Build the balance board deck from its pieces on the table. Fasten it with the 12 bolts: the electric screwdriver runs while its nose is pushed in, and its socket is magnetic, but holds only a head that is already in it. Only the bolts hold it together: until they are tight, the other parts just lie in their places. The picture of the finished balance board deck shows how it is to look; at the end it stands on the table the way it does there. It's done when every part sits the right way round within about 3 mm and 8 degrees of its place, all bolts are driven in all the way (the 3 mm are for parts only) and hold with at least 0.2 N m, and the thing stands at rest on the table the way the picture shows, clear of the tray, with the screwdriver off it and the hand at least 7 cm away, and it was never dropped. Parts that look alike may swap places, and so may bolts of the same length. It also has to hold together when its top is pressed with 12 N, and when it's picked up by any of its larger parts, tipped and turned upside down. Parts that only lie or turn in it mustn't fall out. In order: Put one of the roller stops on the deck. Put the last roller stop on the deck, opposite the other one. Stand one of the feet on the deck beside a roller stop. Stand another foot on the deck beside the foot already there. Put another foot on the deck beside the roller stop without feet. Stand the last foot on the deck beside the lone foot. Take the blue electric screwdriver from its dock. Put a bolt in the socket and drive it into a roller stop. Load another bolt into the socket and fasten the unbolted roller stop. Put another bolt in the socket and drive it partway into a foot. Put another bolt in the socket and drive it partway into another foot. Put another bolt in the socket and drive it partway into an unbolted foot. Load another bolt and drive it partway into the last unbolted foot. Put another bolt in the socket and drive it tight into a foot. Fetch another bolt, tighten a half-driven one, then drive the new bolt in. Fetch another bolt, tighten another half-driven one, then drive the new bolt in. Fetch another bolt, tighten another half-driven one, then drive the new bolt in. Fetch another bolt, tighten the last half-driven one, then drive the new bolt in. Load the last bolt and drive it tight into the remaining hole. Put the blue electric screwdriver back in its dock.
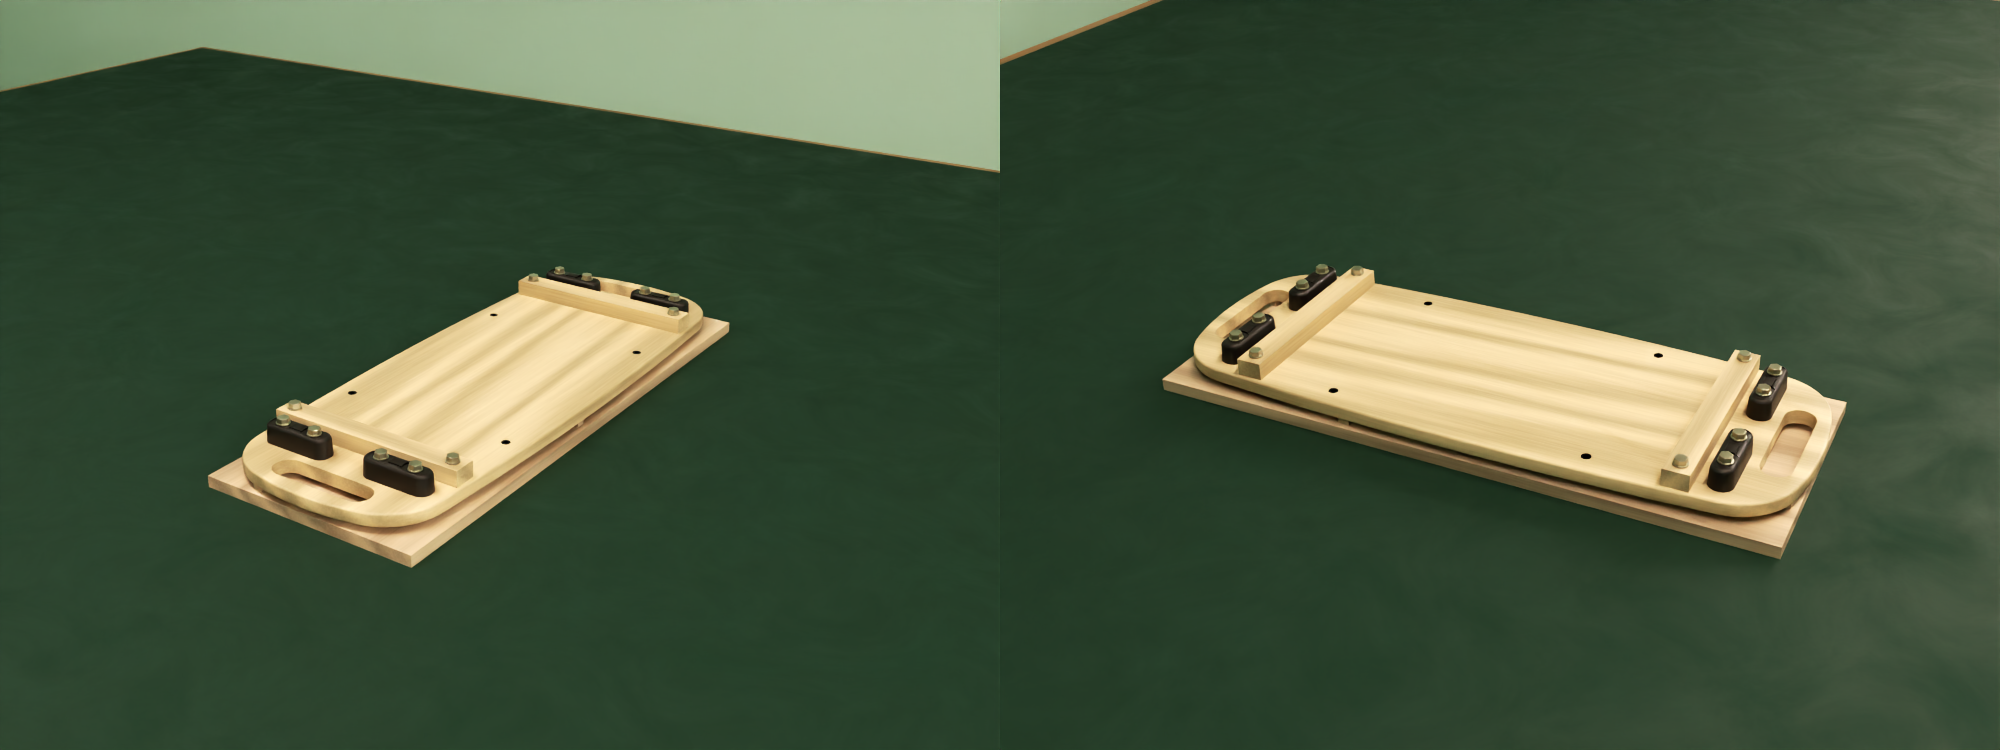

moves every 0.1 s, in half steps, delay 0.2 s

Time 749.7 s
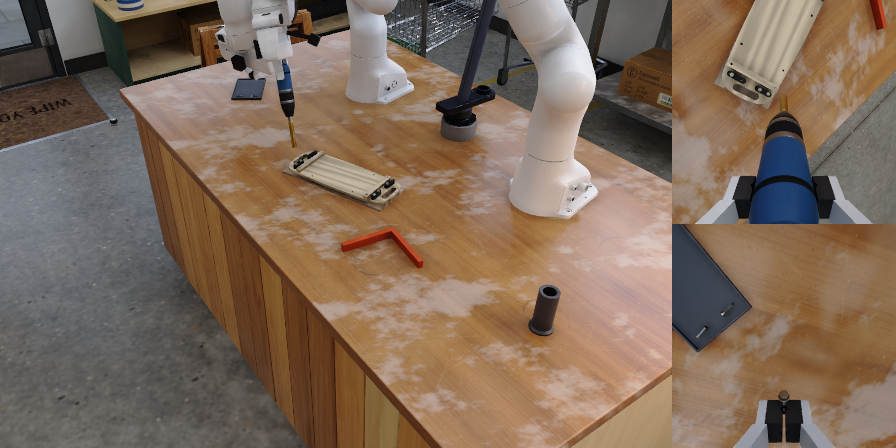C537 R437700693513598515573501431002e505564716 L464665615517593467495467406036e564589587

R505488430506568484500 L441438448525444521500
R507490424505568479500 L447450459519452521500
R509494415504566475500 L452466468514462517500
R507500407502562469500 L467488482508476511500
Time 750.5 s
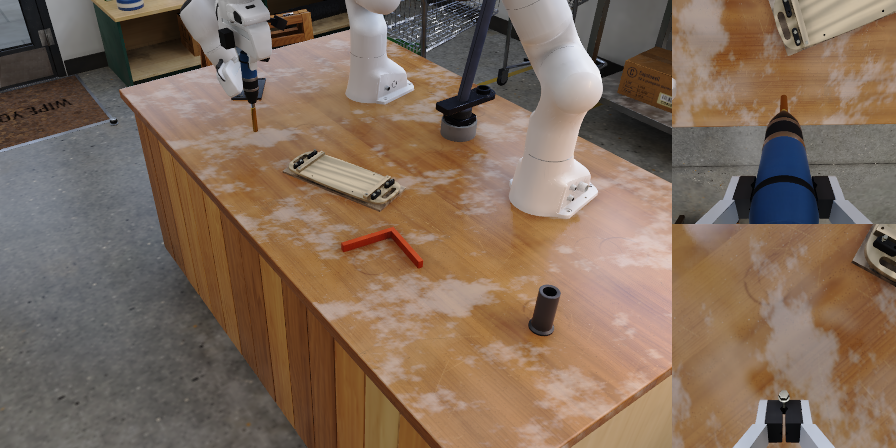C537 R440696657552585493483502402002e491570705 L447651600505600500554498416036e563587576

R505506393478548459500 L500500500
R504510394473540458500
R505514396470534458500
R505518401468528459500
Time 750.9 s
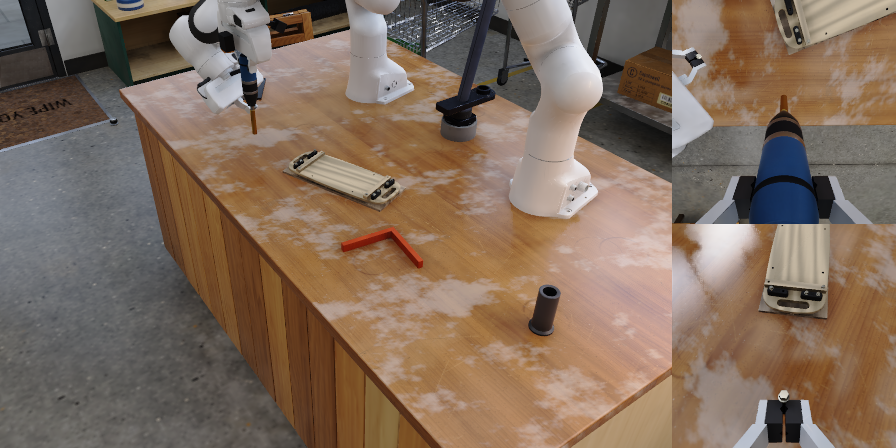C537 R442697634567564462448502414002e480578700 L447652600505600500554498416036e563587576

R507520402465526461500
R506518412467524467500e441568493
R508518425473520472500
R508514443480514482500
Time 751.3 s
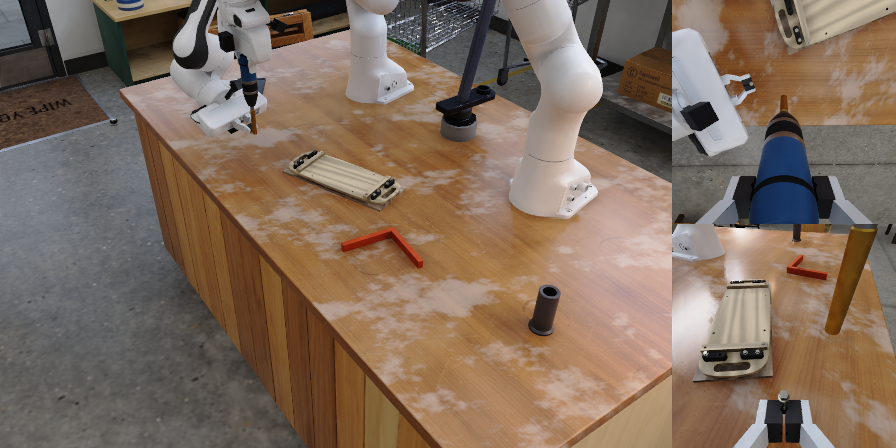C537 R444701612572531438434502425002e467590695 L447652600505600500554498416036e563587576

R513510459489510491500 L500498500
R508506477495506496500
R507504490
R503504498
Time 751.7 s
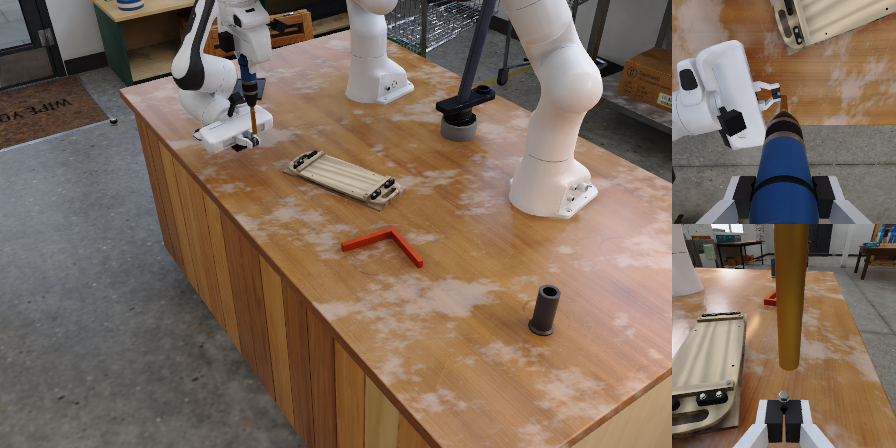C537 R446703601569514429428502431002e460600693 L447652600505600500554498416036e563587576

R502502499
hold
hold
hold
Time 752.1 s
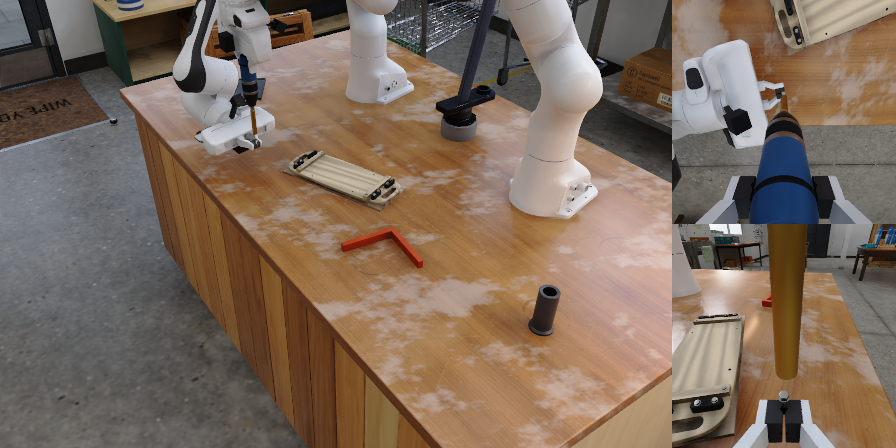C537 R447703600568514429428502431002e460601692 L447652600505600500554498416036e563587576

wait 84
L501502502
L501506502
L501512502
L501516502
L501516502
